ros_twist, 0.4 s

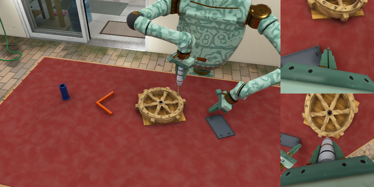R 415 -65 193, 1 0 -100, -35 -94 0, 37. L 454 139 37, 6 -55 -84, -99 -14 2, 2. Base. Camera 1419 131 985, -67 -29 -68, -39 92 -1

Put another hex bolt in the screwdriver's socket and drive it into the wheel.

right_twist: {linear: {x: 0.000, y: 0.000, z: -0.001}, angular: {x: 0.00, y: 0.00, z: 0.00}}
right_gripper: {position: 0.027}
left_twist: {linear: {x: -0.008, y: -0.078, z: 0.027}, angular: {x: -1.17, y: 0.03, z: -0.73}}
left_gripper: {position: 0.000}
cmd_vel: {linear: {x: 0.000, y: 0.000}, angular: {z: 0.000}}
